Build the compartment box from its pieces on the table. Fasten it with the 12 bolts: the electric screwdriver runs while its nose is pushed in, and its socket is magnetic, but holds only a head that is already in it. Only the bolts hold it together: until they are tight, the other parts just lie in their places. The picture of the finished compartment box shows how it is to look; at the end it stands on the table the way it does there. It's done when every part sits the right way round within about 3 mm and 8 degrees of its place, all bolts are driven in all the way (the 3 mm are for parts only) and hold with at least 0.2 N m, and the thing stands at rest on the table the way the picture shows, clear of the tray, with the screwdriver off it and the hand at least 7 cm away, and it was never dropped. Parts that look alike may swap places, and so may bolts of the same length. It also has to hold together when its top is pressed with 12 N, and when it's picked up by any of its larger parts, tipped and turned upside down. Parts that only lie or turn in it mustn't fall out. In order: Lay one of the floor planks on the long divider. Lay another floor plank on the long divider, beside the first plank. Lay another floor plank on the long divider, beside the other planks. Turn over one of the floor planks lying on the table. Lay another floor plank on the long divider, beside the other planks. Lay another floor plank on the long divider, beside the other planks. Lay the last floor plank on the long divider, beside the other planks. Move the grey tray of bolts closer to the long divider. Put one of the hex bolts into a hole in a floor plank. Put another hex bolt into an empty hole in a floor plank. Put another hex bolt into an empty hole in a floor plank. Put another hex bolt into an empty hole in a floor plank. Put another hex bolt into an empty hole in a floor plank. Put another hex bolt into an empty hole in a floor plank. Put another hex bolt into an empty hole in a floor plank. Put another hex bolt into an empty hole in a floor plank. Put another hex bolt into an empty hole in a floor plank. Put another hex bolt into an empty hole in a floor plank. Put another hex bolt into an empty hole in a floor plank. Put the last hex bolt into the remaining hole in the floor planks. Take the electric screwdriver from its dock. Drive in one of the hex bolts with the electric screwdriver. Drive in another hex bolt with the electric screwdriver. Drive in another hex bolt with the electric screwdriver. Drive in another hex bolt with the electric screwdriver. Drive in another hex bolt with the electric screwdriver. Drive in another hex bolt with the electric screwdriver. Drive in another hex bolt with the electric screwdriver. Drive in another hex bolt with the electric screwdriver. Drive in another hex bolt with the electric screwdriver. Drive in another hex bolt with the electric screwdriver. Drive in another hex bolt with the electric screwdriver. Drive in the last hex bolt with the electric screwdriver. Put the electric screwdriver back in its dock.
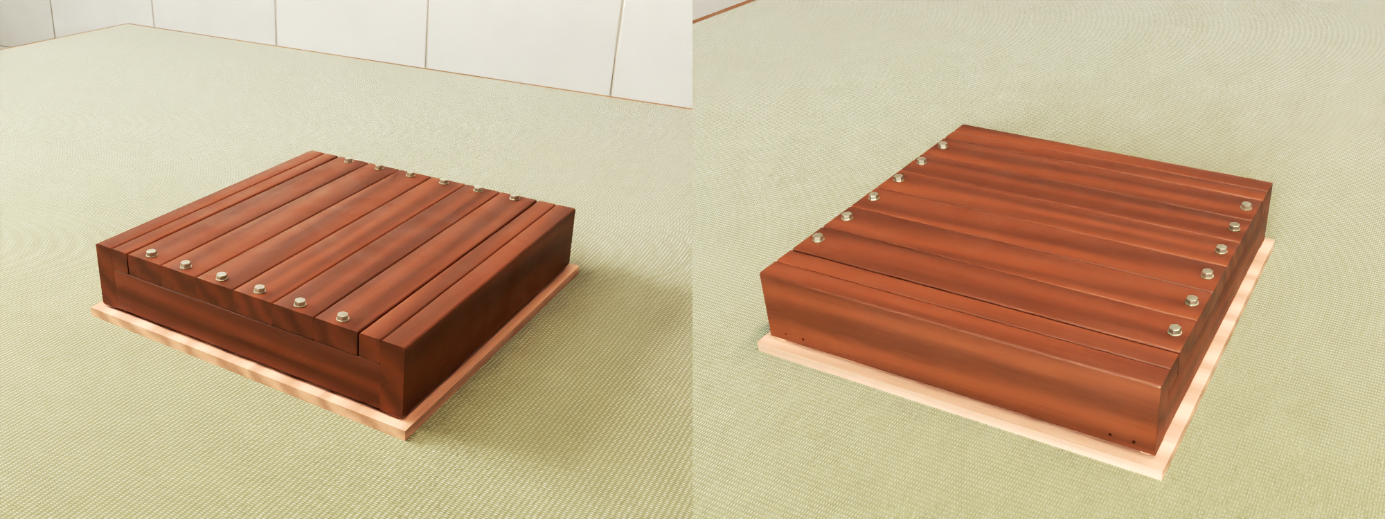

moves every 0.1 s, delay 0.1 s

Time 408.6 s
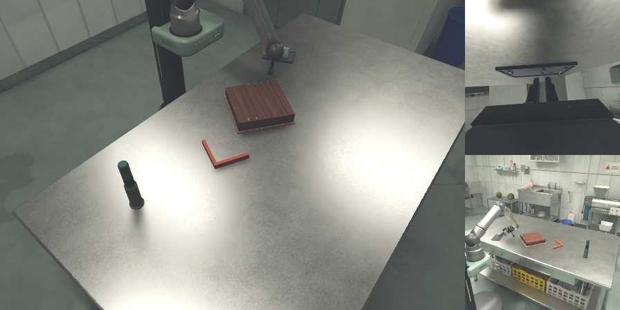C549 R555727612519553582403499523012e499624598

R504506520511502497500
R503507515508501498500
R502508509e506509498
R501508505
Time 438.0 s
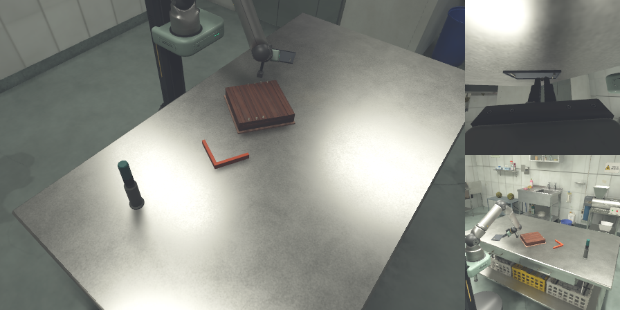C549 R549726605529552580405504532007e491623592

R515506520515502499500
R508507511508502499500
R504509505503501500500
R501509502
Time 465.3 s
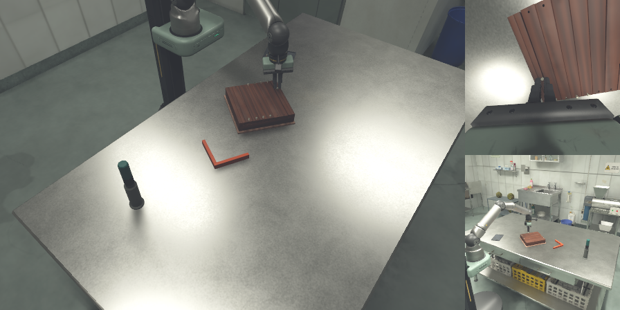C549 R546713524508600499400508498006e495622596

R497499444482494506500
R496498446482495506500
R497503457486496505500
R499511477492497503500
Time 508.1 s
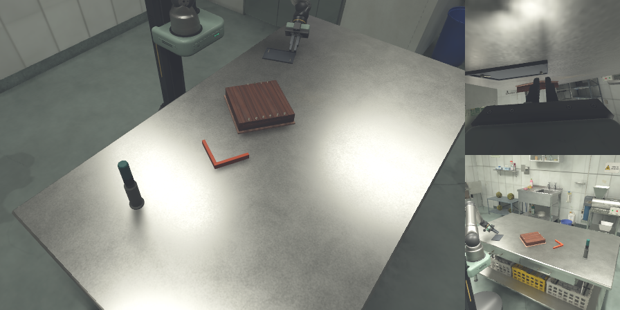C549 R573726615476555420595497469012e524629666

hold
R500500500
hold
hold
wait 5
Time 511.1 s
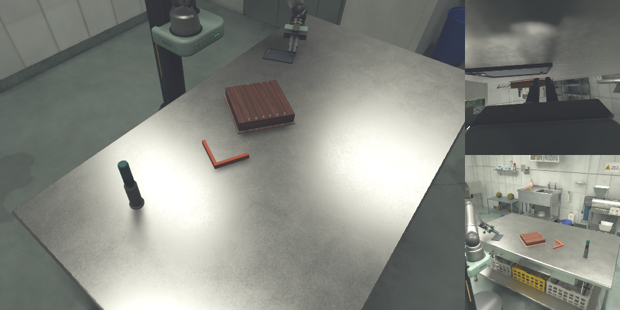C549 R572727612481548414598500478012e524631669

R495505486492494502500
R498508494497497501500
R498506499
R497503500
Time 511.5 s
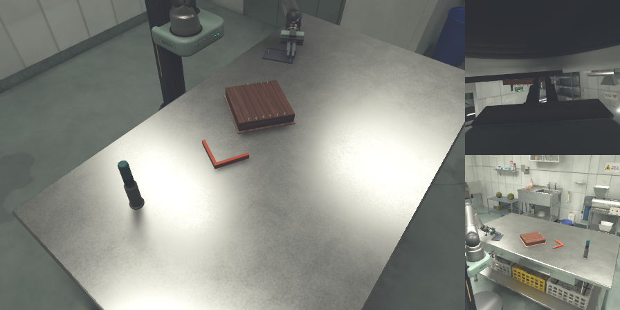C549 R570730607487540409599500486012e525634672

R498503500
R500504500
hold
R500501500
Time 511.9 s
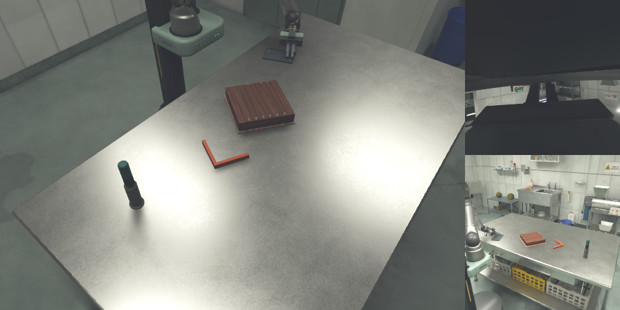C549 R570731607487539409599500486012e526634672

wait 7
R500499500
R500499499500501500500
R500501499
R500503499
hold
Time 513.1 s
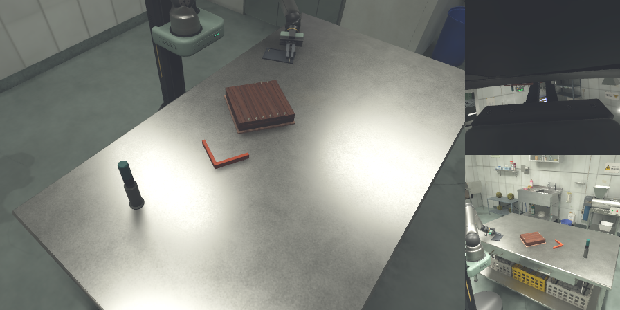C549 R570731607486539409599500485012e526635672

hold
R500502500500500500496
hold
R500502500501500500497
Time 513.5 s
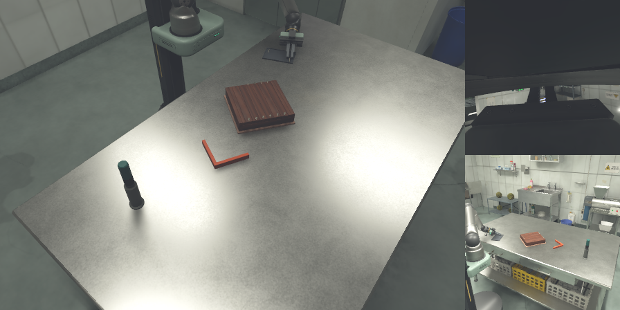C549 R570731607486539409599499485006e526635672

hold
hold
hold
R500502500501500500507
hold
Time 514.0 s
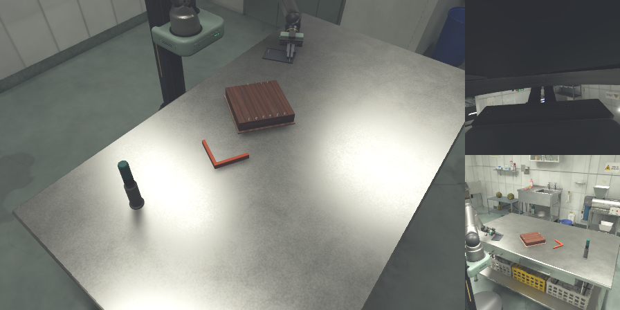C549 R569731607486539409599500485006e526635672

hold
hold
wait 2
R498497498502500499490
R495490494504501498500
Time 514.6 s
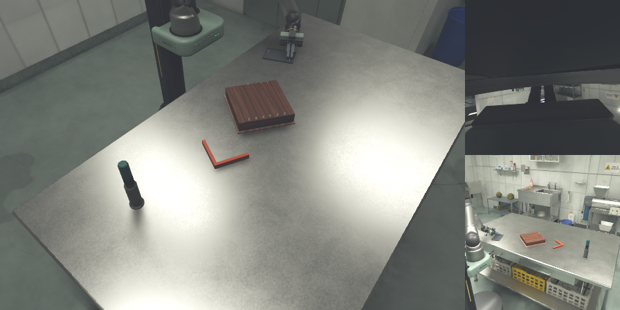C549 R569731607486539409599500485007e526635672

R487486484508502494500
R476489471514503488500
R469492464518505485500
R468494463520506484500
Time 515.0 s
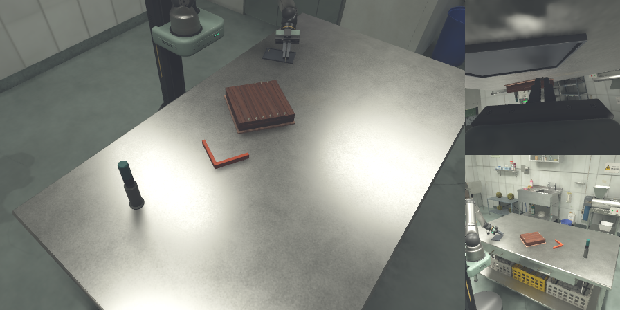C549 R560726595490558419597487479006e516618661

R468493464521507485500
R467492463521507486500
R468493463521508486500
R468493464522509487500
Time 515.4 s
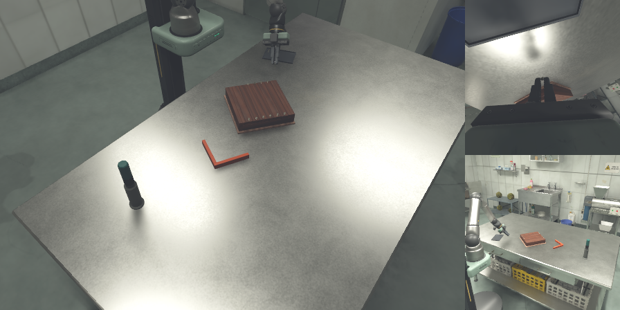C549 R546723579498582443589476462006e500603643

R469492465521509488500e459482455
R470491466520508489500e460487459
R471490467520508490500e460492459
R469490465521509491500e462497459
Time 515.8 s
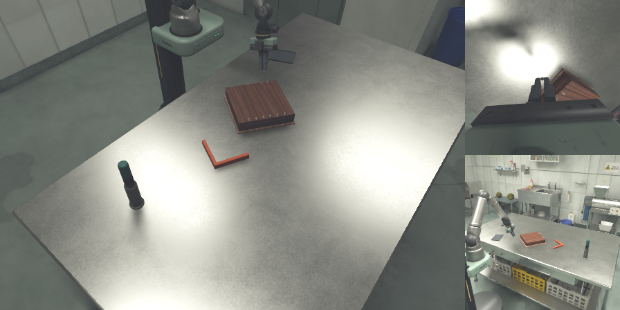C549 R532719564507595470578476443006e482597624

R469490465522510492500e467502460
R469490466523510492500
R469490466523510492500
R469491466523510493500
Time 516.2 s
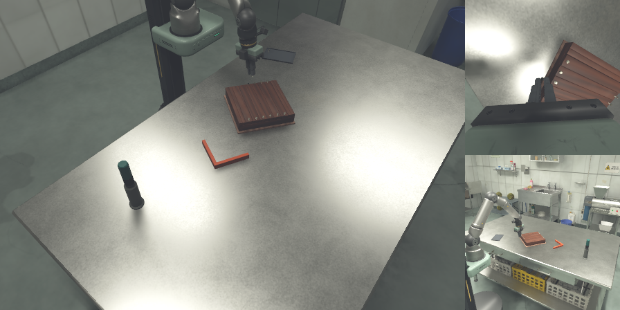C549 R520715551515599497567488427006e471598611

R474494470520508495500
R483505482513505497500
R493512493506502499500
R498509498
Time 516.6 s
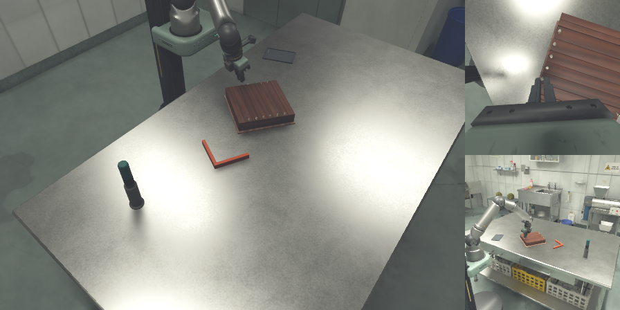C549 R510714540523595520559503419006e463605595

hold
hold
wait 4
R500501500
R500503499
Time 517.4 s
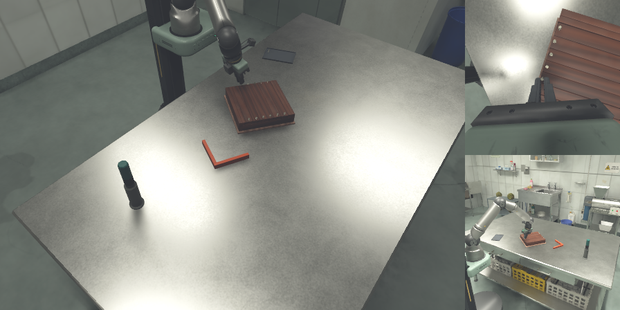C549 R510716540523595520559503419006e463607593

R500505499
R500505499
R501504500
R501503500
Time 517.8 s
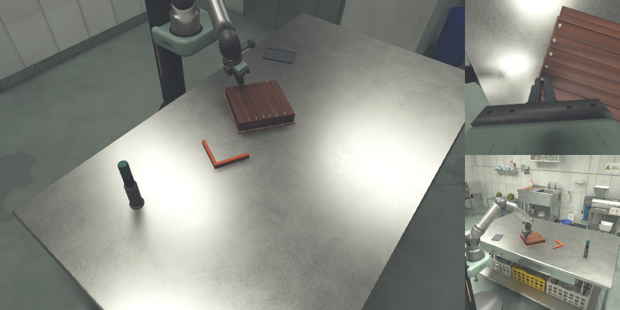C549 R510717539522595520559503419006e463608592

hold
hold
hold
hold
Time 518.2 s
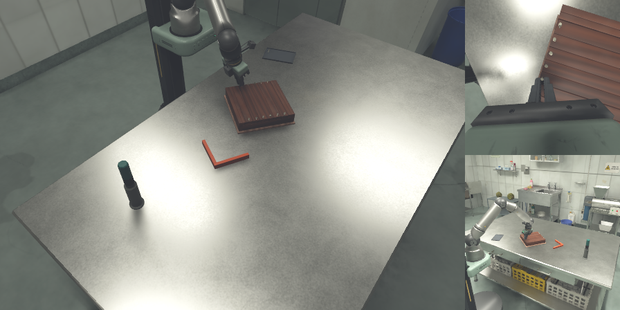C549 R510718539522595520559503419006e464608592

hold
R501501500
R501504500
R500507500
R500507500
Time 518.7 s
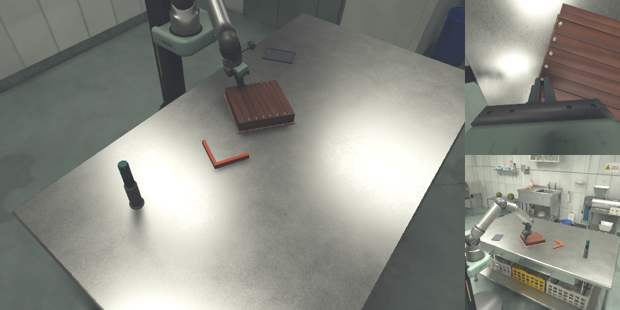C549 R510719539522595520559503419006e464608592

R500505500
hold
R500502500500500500514
R500502500500500500505
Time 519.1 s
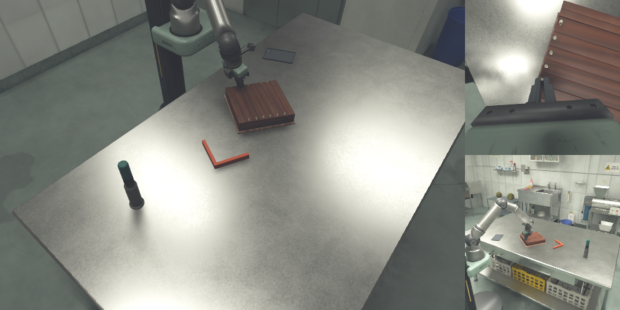C549 R510721539523595520559503419006e464609591

hold
hold
hold
hold
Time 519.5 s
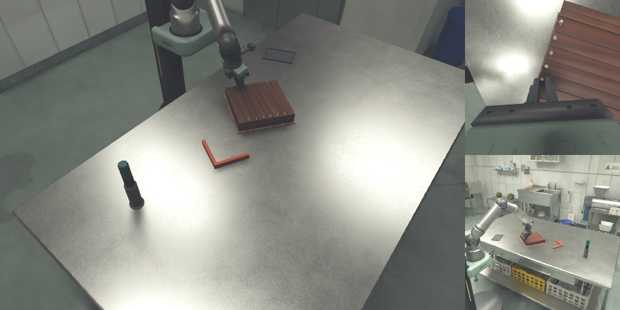C549 R510721539523595520559503419011e464609591

hold
hold
hold
hold
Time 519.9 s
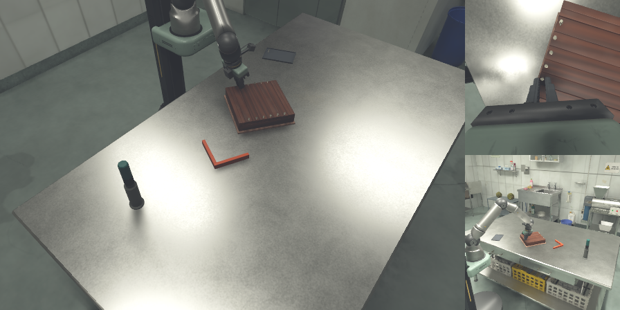C549 R510721539523595520559503419011e464609591

hold
hold
hold
hold
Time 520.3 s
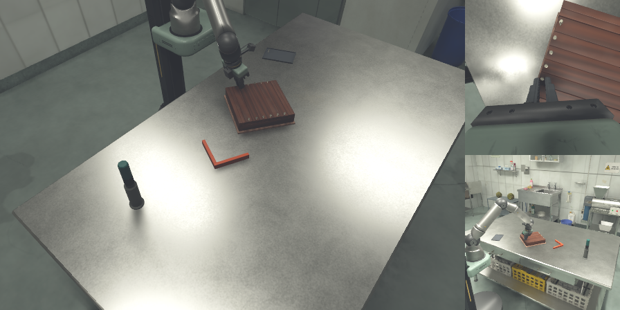C549 R510721539523595520559503419011e464609591

R501498502
R502491505498500501500
R505488513494498502500
R511495528489495503500
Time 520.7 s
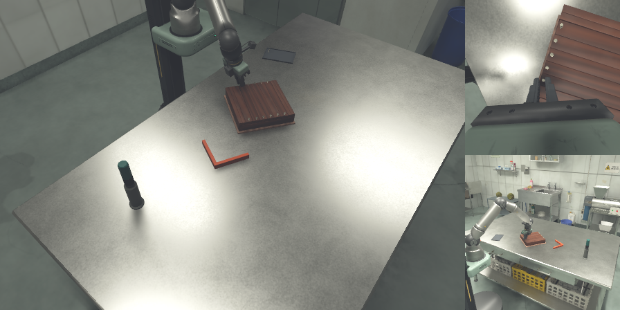C549 R511718542521596516560500420011e464606595

R517503540485492505500
R519505545483491506500
R519506545483492506500
R517507545483492507500
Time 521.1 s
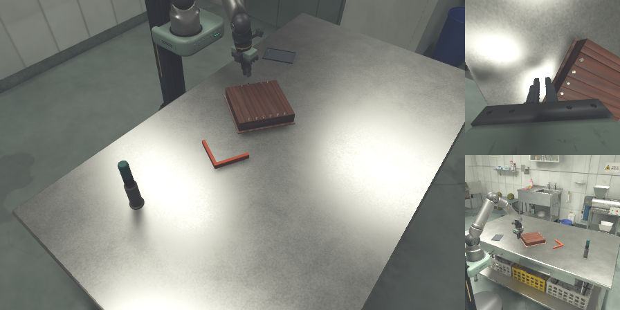C549 R519720561513599494570487430011e471597613

R517506545483492508500
R518505545483492508500e525495545
R518505546484491509500e524499542
R518506546484492509500e525502540
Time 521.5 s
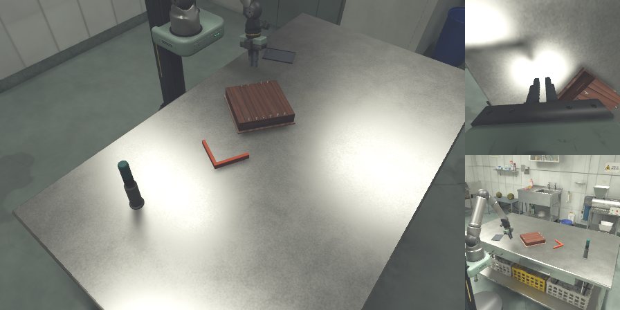C549 R526722578504596473579480442011e479594628

R518505545484492509500
R518505545484493510500
R519504546484493511500
R519504546484493511500
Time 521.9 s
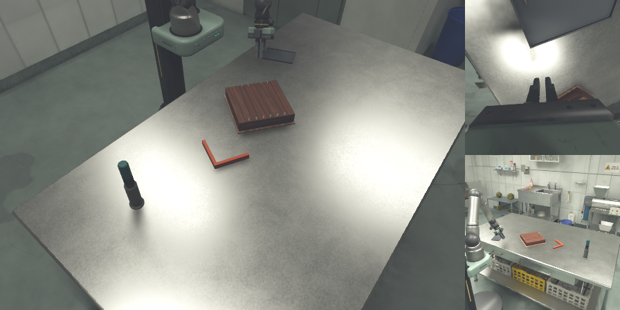C549 R534724598495587451588481457011e491596646

R518504546484493512500
R518503546485494512500
R518503546486494512500
R518503545486495513500e524529538
